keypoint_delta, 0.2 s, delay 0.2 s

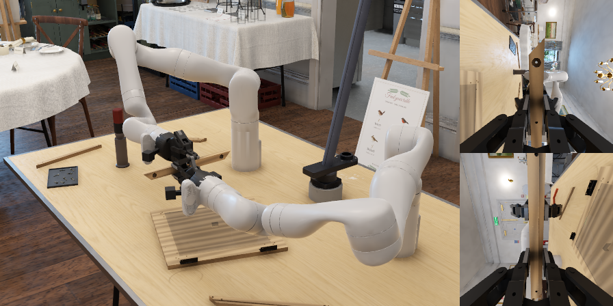R -112 630 1514, 56 0 -83, 0 100 0, 20. L -142 631 1441, -57 0 82, 0 -100 0, 19. Camera 821, -1 37 93, 100 2 0

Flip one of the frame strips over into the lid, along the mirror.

R498500503500481500500519500 L500500500500519500500481500
